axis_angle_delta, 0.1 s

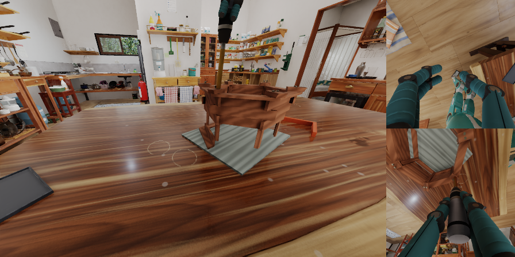R 365 -359 346, 23 11 -97, -62 78 -6, 18, tips 0 -7 154, 12 27 158, -12 29 158. L 419 524 291, 0 0 -100, 55 -83 0, 33, tips 0 26 146, 12 -24 147, -12 -24 146. Base. Head -44 25. Camera 168 -64 231, 65 -63 -42, -69 -72 0

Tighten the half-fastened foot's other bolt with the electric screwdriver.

right position: 0.3 0.1 1.2; rotation: -0.72 0.69 0.00 0.5; gripper: 0.4; thumb: 0.2 6.6 -5.1; index: -0.2 -5.3 -1.9; middle: -0.2 -5.7 -2.0
left position: 0.0 0.0 0.1; rotation: -0.25 -0.89 0.37 0.1; gripper: 3.3; thumb: 0.0 0.0 0.0; index: 0.0 0.0 0.0; middle: 0.0 0.0 0.0
